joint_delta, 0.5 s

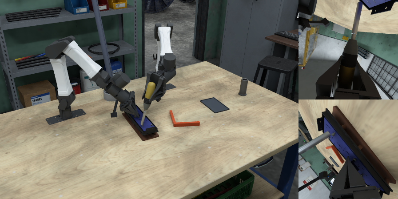R joints 47 -5 140 0 81 -86, 335 -30 59, 37 61 -70, -53 -48 -70, 0. L joints 29 6 118 -22 50 -1, 421 -28 191, 34 -93 -16, 93 36 -12, 36. Camera 1456 -687 853, -74 48 -48, 54 84 0

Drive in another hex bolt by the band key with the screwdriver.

L503500494524509486490
